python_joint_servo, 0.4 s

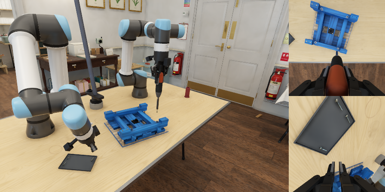R joints -17 12 117 101 73 -100, 471 -331 83, -36 40 -84, -90 10 43, 10. L joints 24 13 77 91 90 24, 545 58 343, 2 0 -100, 0 100 0, 36. Camera 1106 -685 624, -62 69 -38, 73 68 4
right.servo_j([-0.292, 0.202, 2.050, 1.762, 1.282, -1.743])
right.gripper.move(0.010)
left.servo_j([0.419, 0.221, 1.341, 1.582, 1.574, 0.419])
left.gripper.move(0.036)

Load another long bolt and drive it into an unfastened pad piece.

right.servo_j([-0.225, 0.137, 2.169, 2.071, 1.409, -2.190])
left.servo_j([0.360, 0.205, 1.448, 1.674, 1.580, 0.360])
left.gripper.move(0.001)
